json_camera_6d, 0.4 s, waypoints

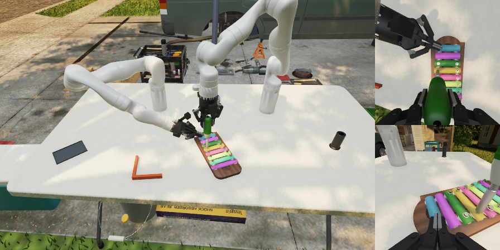R 55 46 1135, 90 34 26, -1 63 -78, 0. L 88 -12 976, 3 78 63, 94 -23 24, 36. Camera 790, -3 -78 -62
{"right": {"position": [0.055, 0.046, 1.135], "rotation": [0.426, -0.704, -0.569, -0.009, 0.625, -0.781], "gripper": 0.000}, "left": {"position": [0.088, -0.012, 0.976], "rotation": [-0.329, -0.585, 0.742, 0.944, -0.230, 0.237], "gripper": 0.036}}

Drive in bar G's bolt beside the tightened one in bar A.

{"right": {"position": [0.055, 0.051, 1.137], "rotation": [0.437, -0.697, -0.568, -0.013, 0.627, -0.779], "gripper": 0.000}, "left": {"position": [0.088, -0.008, 0.980], "rotation": [-0.329, -0.586, 0.741, 0.944, -0.227, 0.240], "gripper": 0.026}}
